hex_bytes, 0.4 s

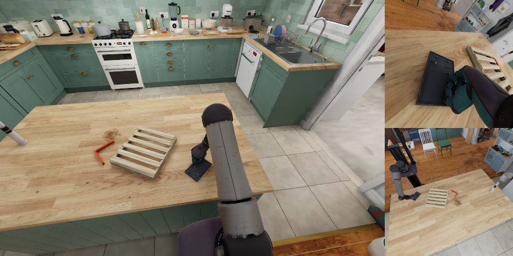R 40 808 504, -2 100 -1, -86 -2 -50, 0, tips 18 39 107, 19 53 108, 6 44 74, -10 40 66, -21 39 60. Base. Camera 807, 0 71 70, 100 0 0

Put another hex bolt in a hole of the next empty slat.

800803805800800800FFF8008027EC80A7E07EC8018007D88008007D980C8007D8800800800
